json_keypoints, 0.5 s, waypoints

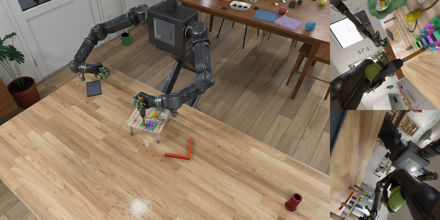R 474 -164 902, 16 98 -12, -99 16 -1, 0, tips 17 39 106, 19 51 108, 6 43 70, -10 41 62, -22 40 56. L 664 228 1002, 83 -47 -32, 51 86 7, 0, tips 65 -96 79, 21 -30 71, 5 -28 60, -11 -27 54, -27 -33 61. Base. Camera 1253 895 1890, -55 -43 -71, -60 80 -2
{"right": {"points": [454.7, -281.2, 916.0, 483.7, -165.2, 902.1, 464.0, -162.0, 901.9], "thumb": [17.1, 38.8, 105.8], "index": [19.2, 50.9, 107.5], "middle": [6.1, 43.3, 69.7], "ring": [-9.6, 41.0, 62.2], "little": [-21.7, 40.1, 56.3]}, "left": {"points": [564.7, 283.8, 1039.9, 668.9, 236.2, 1002.6, 658.7, 219.1, 1001.3], "thumb": [65.1, -95.7, 79.0], "index": [21.4, -29.8, 71.4], "middle": [5.3, -27.8, 60.4], "ring": [-11.2, -26.9, 53.7], "little": [-26.9, -32.7, 61.1]}, "base": [0.0, 0.0, 0.000]}

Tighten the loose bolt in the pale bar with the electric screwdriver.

{"right": {"points": [454.9, -280.8, 915.9, 483.9, -164.8, 902.0, 464.1, -161.6, 901.9], "thumb": [17.3, 40.3, 105.0], "index": [19.1, 50.7, 106.7], "middle": [5.8, 43.0, 70.3], "ring": [-9.6, 41.1, 62.0], "little": [-21.5, 40.2, 56.3]}, "left": {"points": [563.8, 283.0, 1038.7, 668.0, 235.4, 1001.8, 657.8, 218.3, 1000.4], "thumb": [63.5, -96.0, 79.5], "index": [20.9, -30.2, 68.1], "middle": [5.2, -29.6, 59.6], "ring": [-11.6, -28.9, 50.7], "little": [-27.0, -33.1, 59.7]}, "base": [-0.1, 0.0, 0.000]}
